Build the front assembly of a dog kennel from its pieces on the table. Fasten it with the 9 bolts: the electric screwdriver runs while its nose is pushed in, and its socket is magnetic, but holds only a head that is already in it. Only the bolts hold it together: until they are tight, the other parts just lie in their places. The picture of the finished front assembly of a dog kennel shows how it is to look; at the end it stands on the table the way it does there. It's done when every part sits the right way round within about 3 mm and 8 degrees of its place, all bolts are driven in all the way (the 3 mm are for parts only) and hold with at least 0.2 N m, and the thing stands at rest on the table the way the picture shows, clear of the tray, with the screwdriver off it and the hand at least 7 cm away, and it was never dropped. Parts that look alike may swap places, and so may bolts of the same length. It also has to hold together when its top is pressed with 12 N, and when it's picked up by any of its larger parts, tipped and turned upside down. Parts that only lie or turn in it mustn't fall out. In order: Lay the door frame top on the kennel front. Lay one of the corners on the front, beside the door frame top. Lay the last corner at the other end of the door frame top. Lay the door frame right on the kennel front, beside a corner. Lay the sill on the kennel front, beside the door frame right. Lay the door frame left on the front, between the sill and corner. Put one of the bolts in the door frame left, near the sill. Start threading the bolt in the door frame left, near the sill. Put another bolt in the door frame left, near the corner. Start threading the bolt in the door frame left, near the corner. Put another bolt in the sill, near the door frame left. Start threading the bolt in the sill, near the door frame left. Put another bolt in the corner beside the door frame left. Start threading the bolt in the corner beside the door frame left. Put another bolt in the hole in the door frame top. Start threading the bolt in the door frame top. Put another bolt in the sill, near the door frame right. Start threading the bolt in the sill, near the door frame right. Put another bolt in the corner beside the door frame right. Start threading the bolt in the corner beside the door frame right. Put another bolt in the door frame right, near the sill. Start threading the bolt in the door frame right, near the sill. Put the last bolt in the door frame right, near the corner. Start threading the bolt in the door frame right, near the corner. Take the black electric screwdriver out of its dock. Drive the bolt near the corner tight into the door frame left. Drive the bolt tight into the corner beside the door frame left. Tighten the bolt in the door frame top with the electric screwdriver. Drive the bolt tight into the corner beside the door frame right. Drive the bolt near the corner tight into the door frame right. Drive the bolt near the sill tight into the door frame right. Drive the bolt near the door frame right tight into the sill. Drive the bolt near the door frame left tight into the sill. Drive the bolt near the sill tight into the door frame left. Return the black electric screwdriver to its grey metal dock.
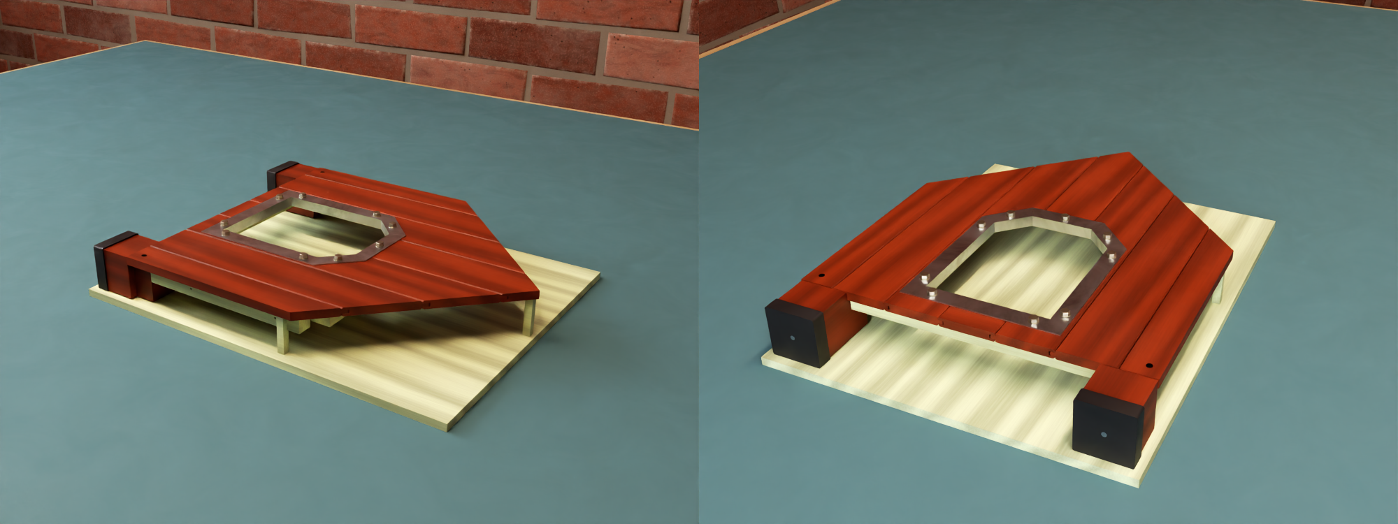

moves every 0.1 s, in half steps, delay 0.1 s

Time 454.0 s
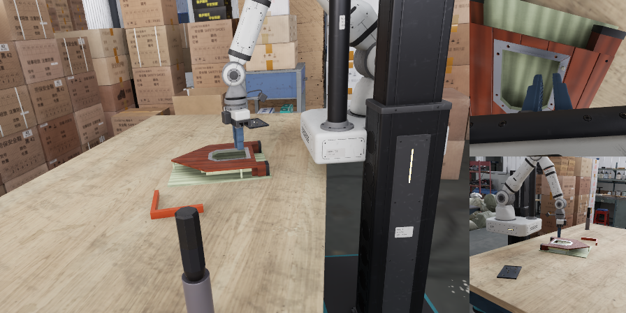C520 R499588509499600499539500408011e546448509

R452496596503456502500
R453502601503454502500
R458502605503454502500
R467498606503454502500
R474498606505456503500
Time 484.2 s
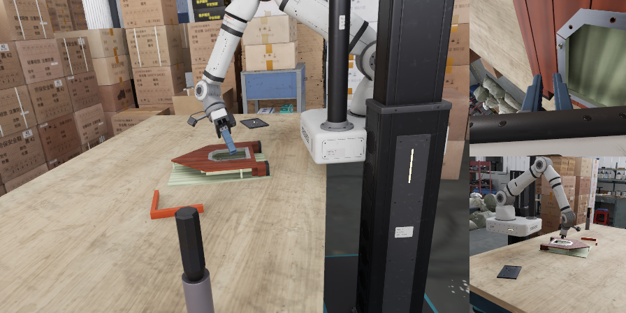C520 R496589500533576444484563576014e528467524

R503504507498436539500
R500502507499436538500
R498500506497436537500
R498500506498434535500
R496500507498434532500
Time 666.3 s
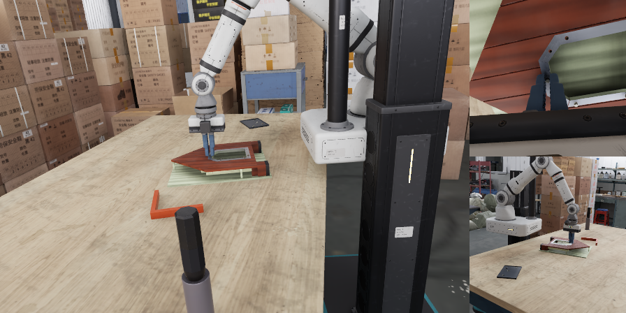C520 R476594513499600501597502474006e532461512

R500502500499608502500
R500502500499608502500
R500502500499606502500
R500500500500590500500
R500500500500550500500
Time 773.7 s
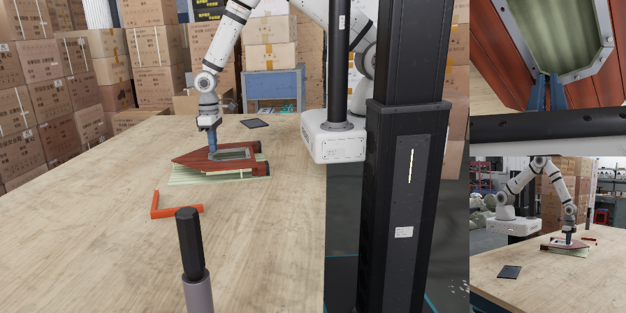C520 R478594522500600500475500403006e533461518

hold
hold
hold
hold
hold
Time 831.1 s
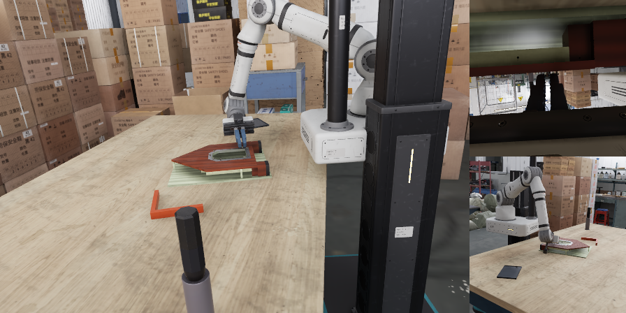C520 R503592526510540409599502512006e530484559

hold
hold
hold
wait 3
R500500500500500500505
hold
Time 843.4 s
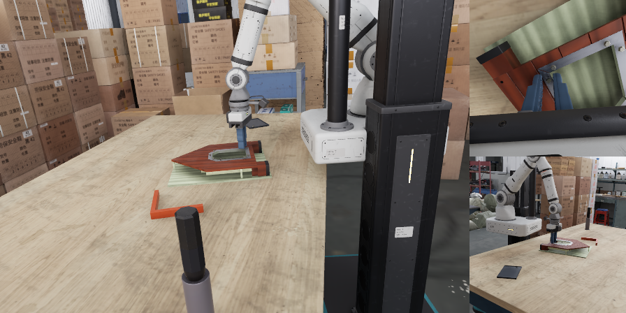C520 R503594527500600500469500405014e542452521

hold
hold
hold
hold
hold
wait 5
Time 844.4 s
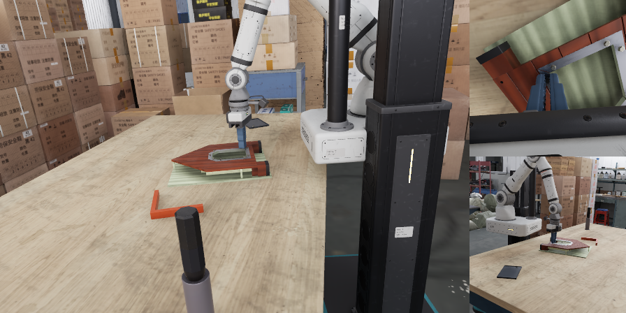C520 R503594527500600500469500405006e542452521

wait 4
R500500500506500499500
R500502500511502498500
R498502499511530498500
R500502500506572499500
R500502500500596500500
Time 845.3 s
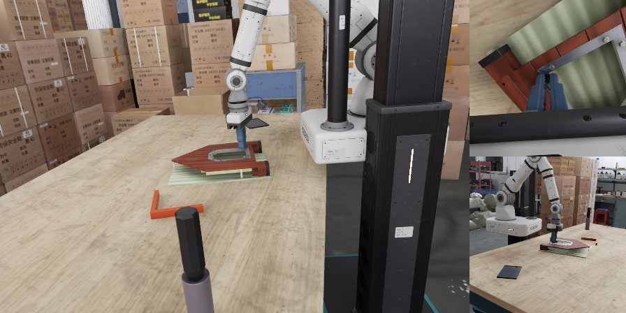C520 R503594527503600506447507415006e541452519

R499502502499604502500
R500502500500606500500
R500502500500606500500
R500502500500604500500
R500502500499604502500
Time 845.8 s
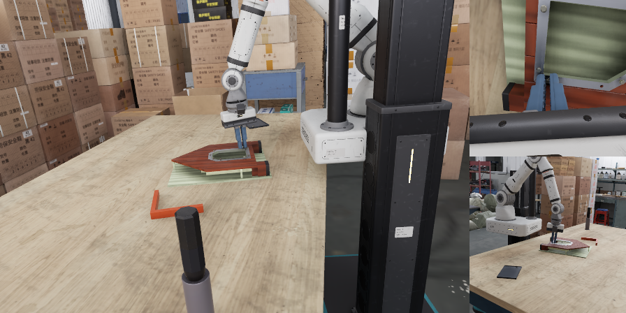C520 R502594527506600501400506494006e541453520

R500502500500604500500
R500502500500604500500
R502502501500604500500
R502502501500604500500
R502502501500604500500
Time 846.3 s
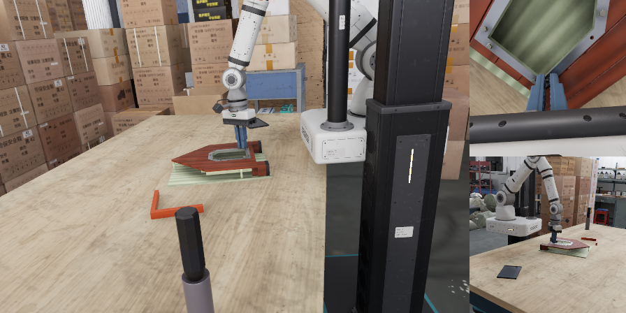C520 R502594527504600496430506571006e541453522

R503502499500604500500
R503502499500604500500
R502502501498604499500
R502502501498604499500
R502502501498604499500
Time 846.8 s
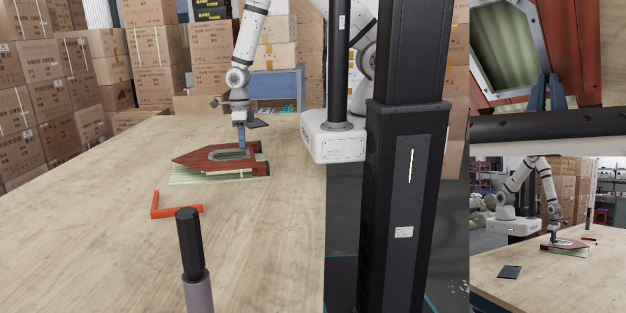C520 R503594527499600494518507598006e542452523

R503502499500604500500
R501502498500604500500
R501502498500602500500
R501502498498602499500
R501502498498604499500
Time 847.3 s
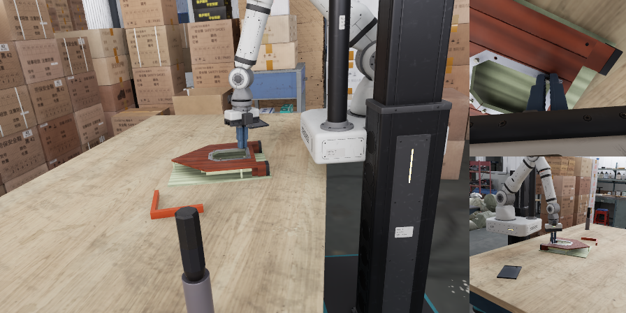C520 R503594527494600497590506543006e543451522

R501502498498604499500
R501502498499604502500
R501502498499604502500
R501502498498604499500
R501502498498604499500
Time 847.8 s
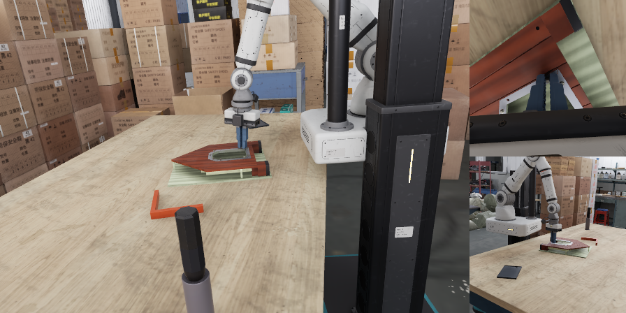C520 R503594527494600503587507451006e543451520

R500502500499604502500
R500502500499602502500
R500502500499574502500
R500502500500534500500
hold
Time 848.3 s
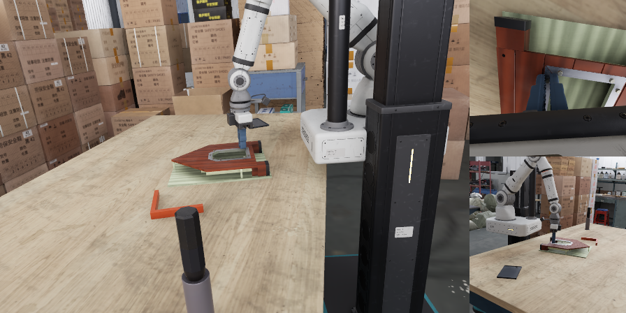C520 R503594527497600506525507403006e542451519

hold
hold
hold
hold
hold
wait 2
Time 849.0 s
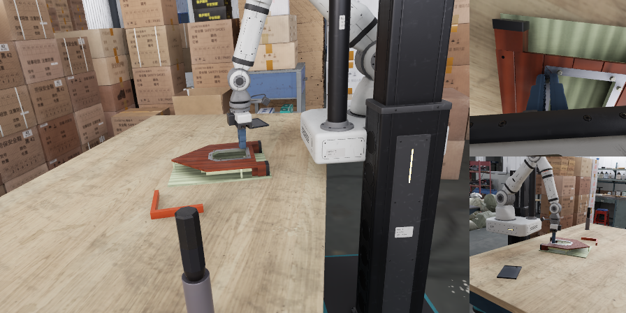C520 R503594527498600506524507403006e542451519

R500500500
R500500500500498500514
R500498500500498500508
hold
hold
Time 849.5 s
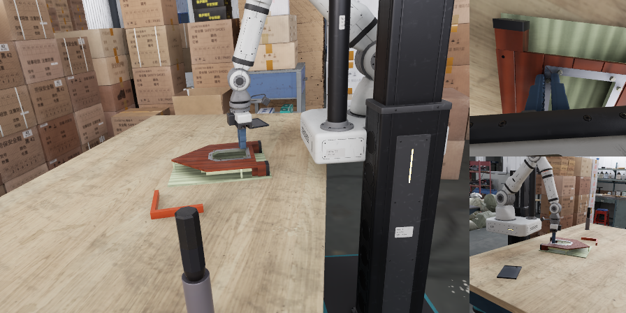C520 R502594527497600506524507403013e542451519

hold
hold
hold
hold
hold
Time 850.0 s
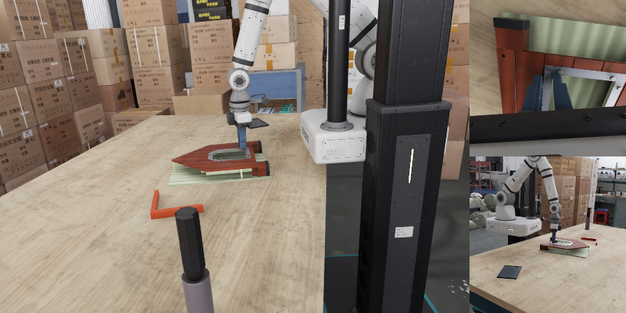C520 R503594527497600506525507403014e543451519

hold
hold
R503498499496512499500
R503494499489534498500
R500492500488540499500
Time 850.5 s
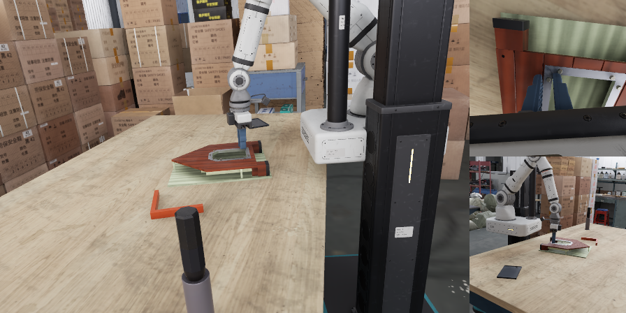C520 R503594527498600505521506402014e543451519

R497494501493524500500
R500498500498488499500
R501500498500442500500
R501500498500412500500
R500500500500400500500
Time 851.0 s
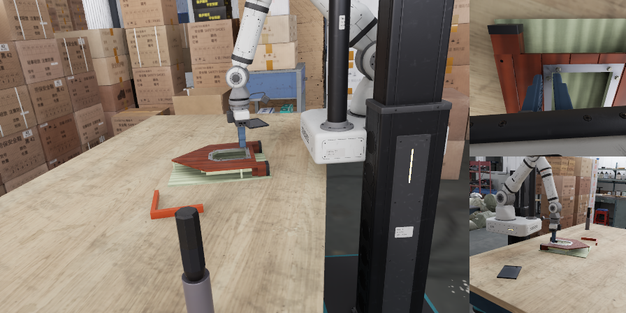C520 R503593526499600500530500405014e543451521

R499500502501398498500
R502500501501400498500
R500500500500400500500
R500500500500398500500
R500500500500398500500
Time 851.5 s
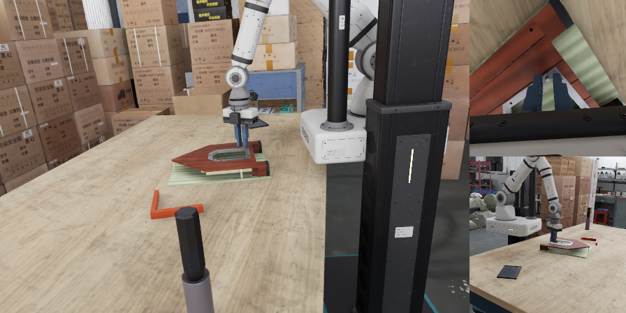C520 R503593527499600499594500467014e543451521

R500500500500400500500
R500498500500400500500
R500500500500398500500
R500500500501398498500
R500500500501400498500
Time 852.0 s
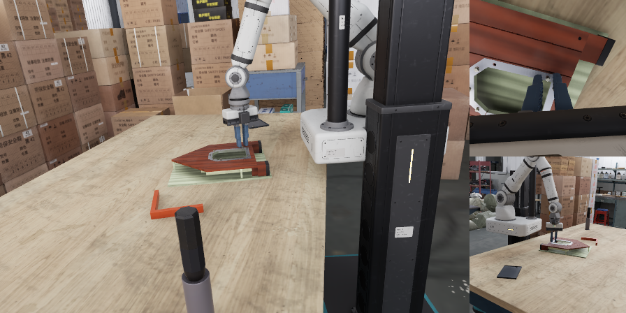C520 R503593527500600499588500548014e543451521

R500498500500400500500
R502498501500400500500
R502500501500398500500
R500500500501398498500
R500500500501400498500
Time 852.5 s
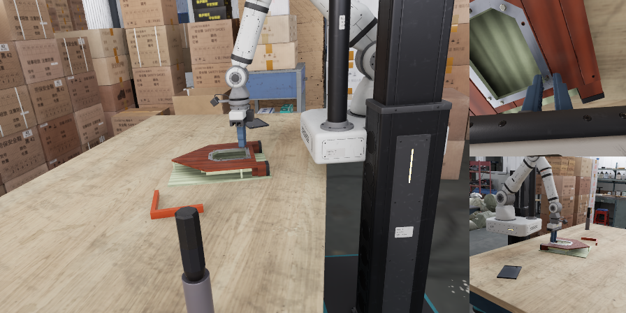C520 R503593527501600500505500600014e543451521

R500500500500400500500
R502500501500398500500
R502500501500398500500
R501500498500400500500
R500500500500400500500
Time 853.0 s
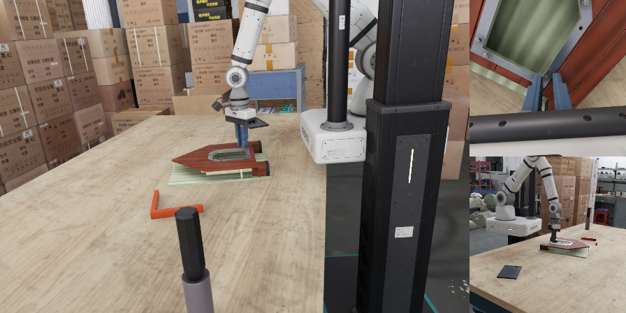C520 R503593527501600501423500564014e543451521

R500500500500398500500
R500500500502398501500
R500500500502400501500
R500498500500400500500
R499498502501400498500
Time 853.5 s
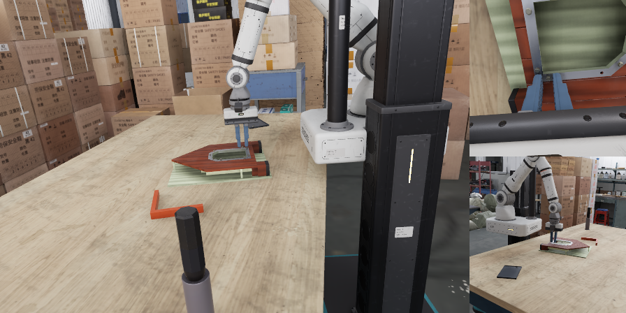C520 R503593527500600501401500486014e543451520

R499500502500400500500
R498500499500398500500
R500500500500398500500
R500502500500418500500
R500506500500458500500
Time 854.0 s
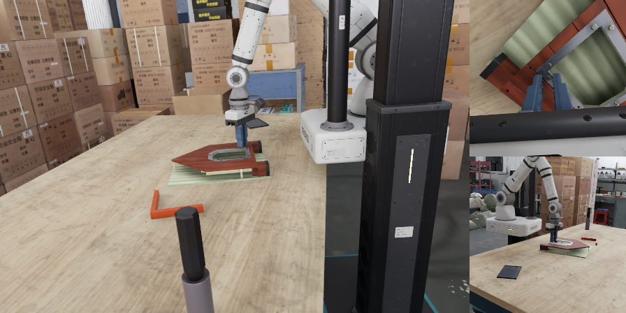C520 R503593527499600500459500409014e543451521

R500508500500488500486
hold
hold
R500500500
hold
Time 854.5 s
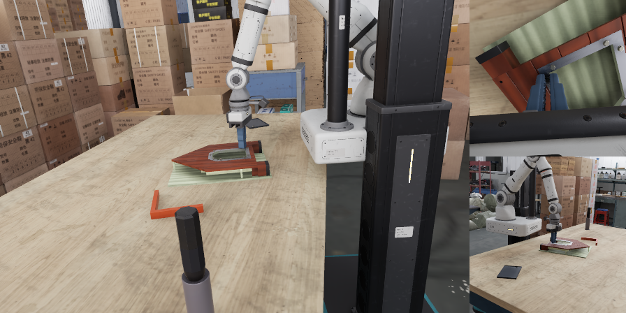C520 R503594527499600500469500405005e542451521

hold
hold
hold
hold
hold
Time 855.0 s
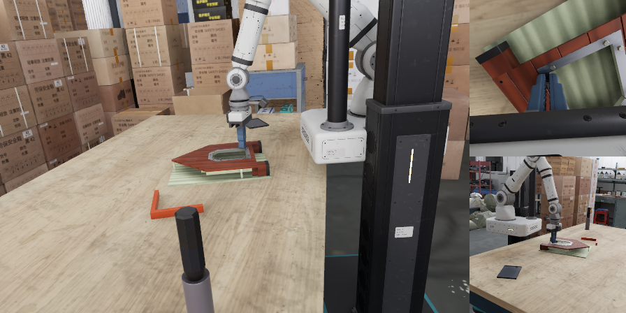C520 R503594527499600500469500405005e542451521

hold
hold
hold
hold
hold
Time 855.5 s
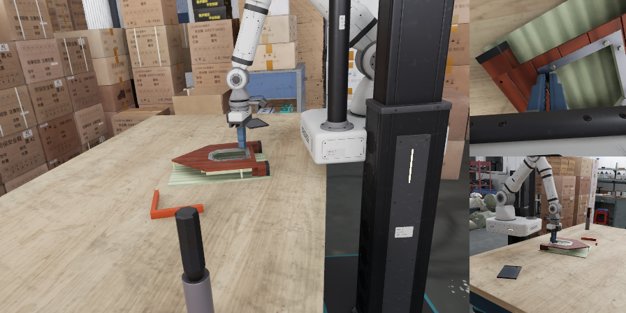C520 R503594527499600500469500405005e542451521

hold
R500502500501500498500
R500502500504500498500
R500504500507512497500
R500504500504552498500
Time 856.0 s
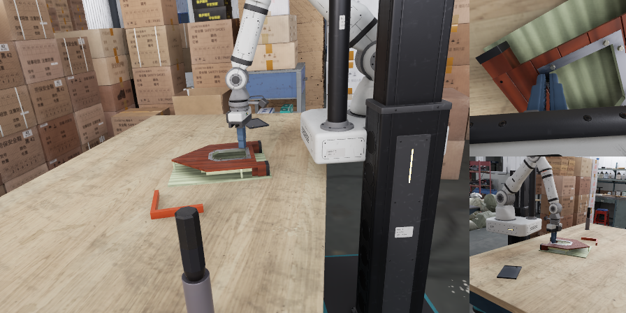C520 R503594527500600502468502405005e542452520

R502504501500588500500
R502504501499604502500
R503504499500606500500
R503504499500606500500
R503504499500608500500
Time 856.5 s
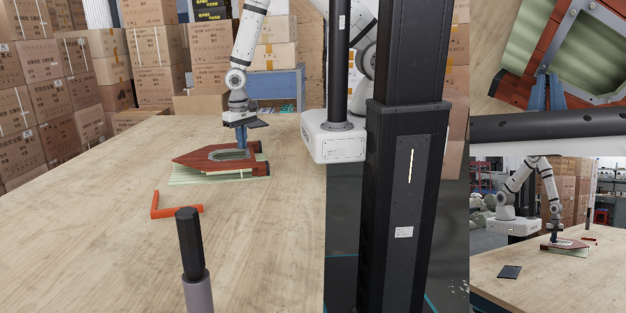C520 R502594527502600502409503458005e542452520

R501504498498608499500
R501504498498606499500
R501504498498606499500
R501504498500608500500
R501504498500608500500
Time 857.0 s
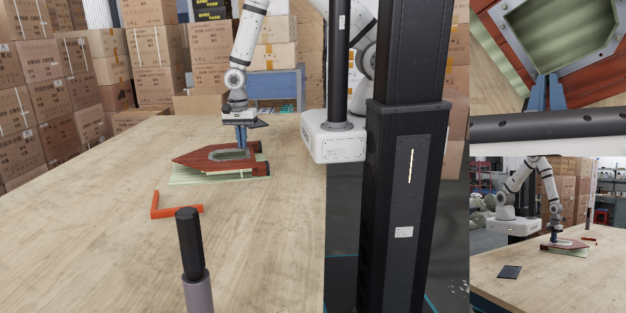C520 R502594527503600499414503551005e542452521

R501504498499608502500
R501502498497606501500
R501502498498606499500
R501502498498608499500
R501502498500608500500
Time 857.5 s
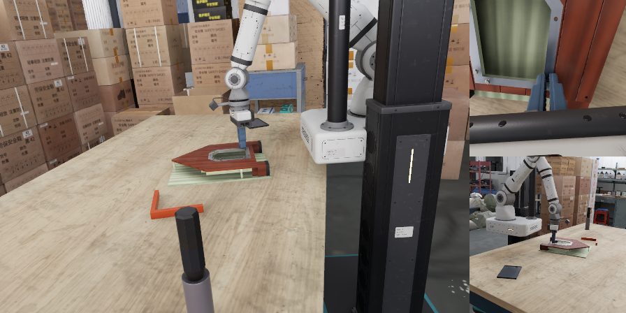C520 R503594527501600498494502600005e542451522

R501502498499608502500
R501502498497606501500
R499502497497606501500
R499502497498608499500
R499502497500608500500
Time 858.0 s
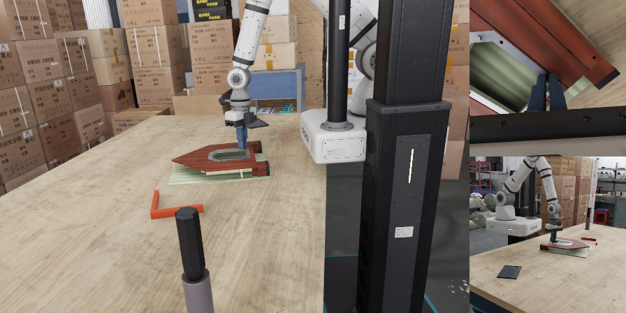C520 R503594527498600498579503561005e543451521

R499502497499606502500
R501502498499606502500
R501502498497608501500
R501502498497608501500
R500502500500606500500
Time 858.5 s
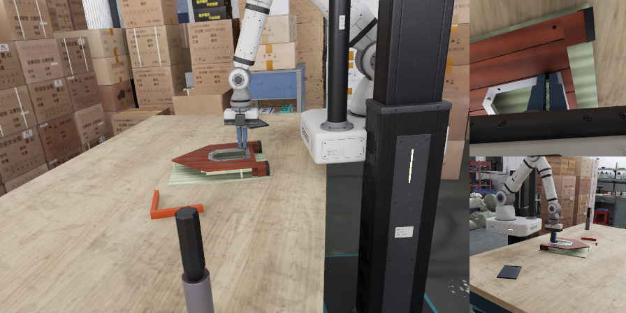C520 R503594527497600501595503469005e543451521

R500502500500606500500
R500502500500606500500
R500502500500608500500
R500502500500594500500
R500502500499556502500
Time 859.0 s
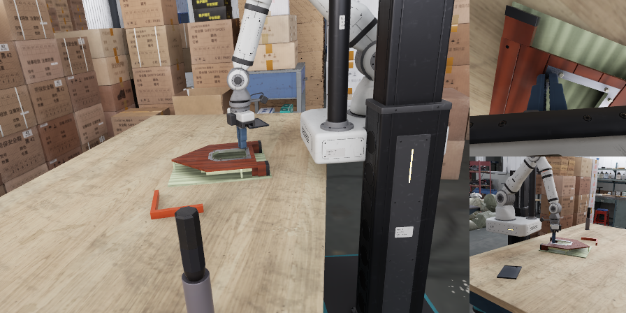C520 R503594527499600503529504404005e542451520

hold
hold
hold
hold
hold
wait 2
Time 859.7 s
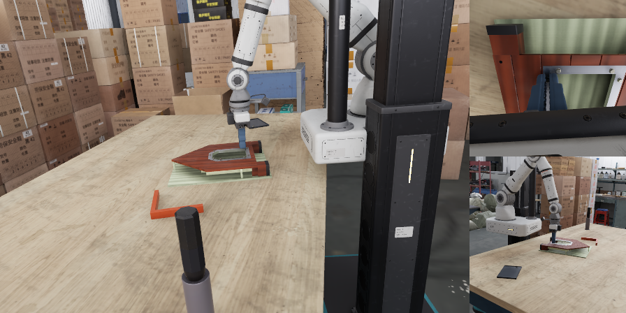C520 R503594527499600503513503401005e542451520

hold
R500502500500502500514
R500500500497510498509
R500500500494518498500
R500500500496514499500
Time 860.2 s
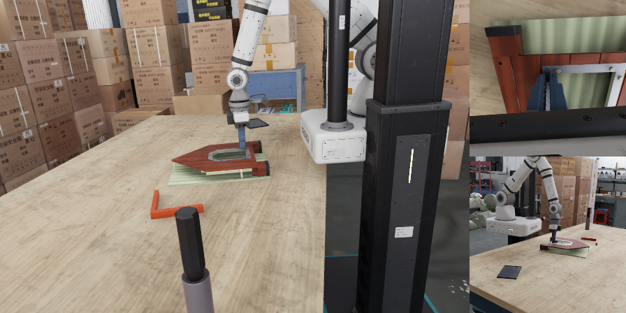C520 R503594527500600501506501400013e542451520

hold
hold
R500498500
hold
hold
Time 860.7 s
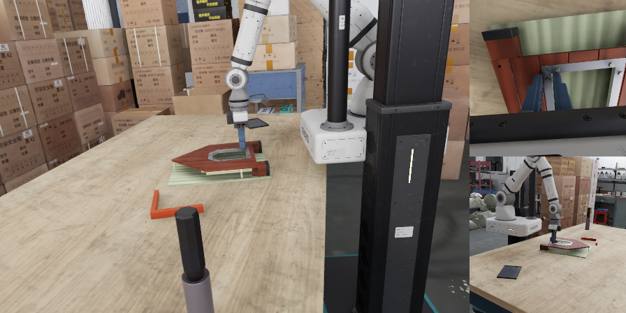C520 R503594527500600500504500400014e542451521

hold
hold
hold
hold
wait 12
R500494500
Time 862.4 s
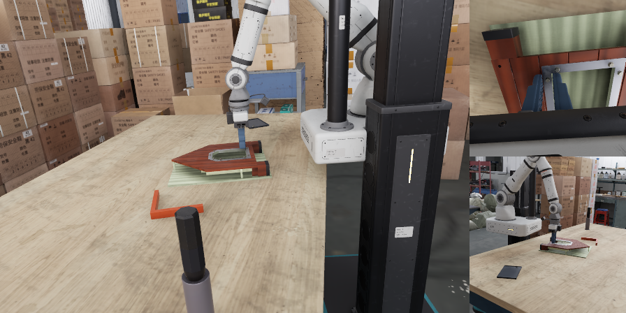C520 R503594527500600500504501400014e542451521

R499488502
R498480506500494500500
R495474511500486500503
R490472525500472500500
R486476539498456499500
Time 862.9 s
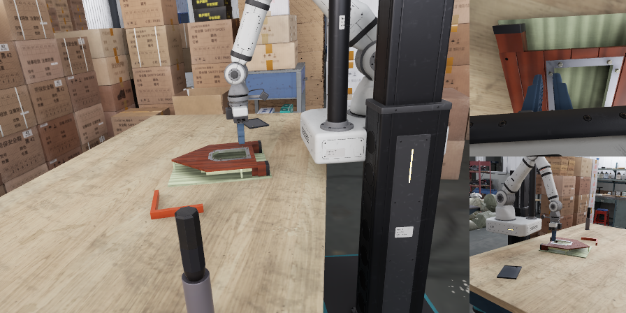C520 R502589528500600500511500401014e545449521

R482486551498442499495
R479494556497432501500
R481498560497426501500
R485498562499424502500
R488498564499424502500
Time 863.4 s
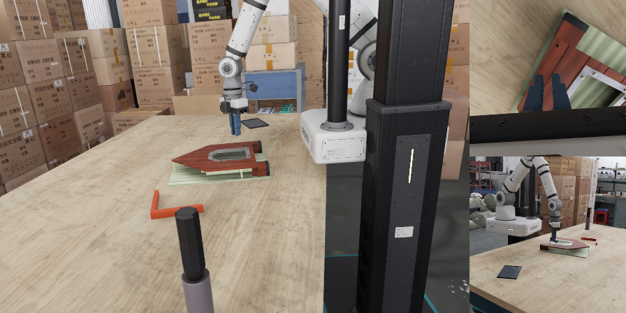C520 R498586543500600498564498423011e546450528

R492498565499424502500
R494500566497424501500
R494500566499424502500
R497498568498424503500
R500498568498424503500
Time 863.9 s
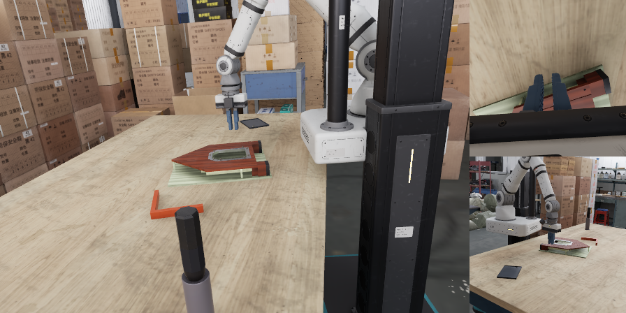C520 R495586560500600496598499483011e546453538

R503500570498424503500
R503502570499424504500
R505504571498424506500
R508504571498424506500
R512502571498424506500
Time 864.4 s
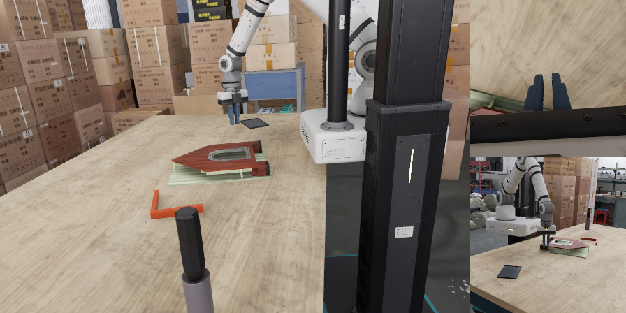C520 R497587581499600493583505556011e547457551

R512500571498424506500
R517498572500424507500
R520500571502424508500
R522500571502424508500
R522498571500424507500
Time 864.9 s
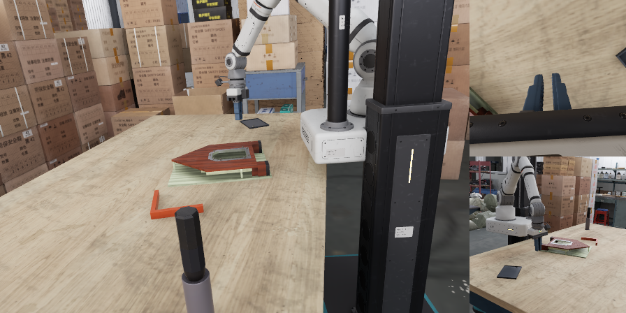C520 R501587598498600491534509594011e550461560

R525498570500424510500
R529498571500424510500
R532498570502424511500
R532500567502426511500
R533502566503428509500
